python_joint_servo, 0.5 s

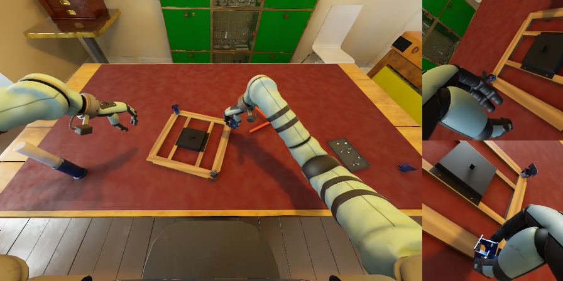R joints 54 25 -24 88 88 -111 17, 549 -91 75, -10 -16 -98, 46 87 -19, 9, tips 13 24 104, 13 53 105, 6 38 53. L joints 52 92 -41 123 99 -56 30, 471 275 172, 0 0 -100, -82 57 0, 19, tips 13 -23 105, 18 -55 105, 4 -56 105. Torso joints 194. Base. Head 0 46. Camera 169 1 540, 55 0 -84, 0 -100 0
right.servo_j([0.947, 0.433, -0.411, 1.542, 1.542, -1.933, 0.292])
right.gripper.move(0.009)
right.move_thumb(0.013, 0.024, 0.104)
right.move_index(0.013, 0.053, 0.105)
right.move_middle(0.006, 0.038, 0.053)
left.servo_j([0.901, 1.613, -0.724, 2.153, 1.726, -0.984, 0.524])
left.gripper.move(0.019)
left.move_thumb(0.013, -0.023, 0.105)
left.move_index(0.018, -0.055, 0.105)
left.move_middle(0.004, -0.056, 0.105)
torso.move(0.194)
base.move(0.000, 0.000, 0.000)
head.move(-0.002, 0.802)

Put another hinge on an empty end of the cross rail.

right.servo_j([0.937, 0.382, -0.606, 1.669, 0.880, -1.835, 0.484])
right.gripper.move(0.000)
right.move_thumb(0.014, 0.037, 0.101)
right.move_index(0.015, 0.041, 0.101)
right.move_middle(0.006, 0.037, 0.053)
left.move_thumb(0.013, -0.024, 0.105)
head.move(-0.004, 0.802)
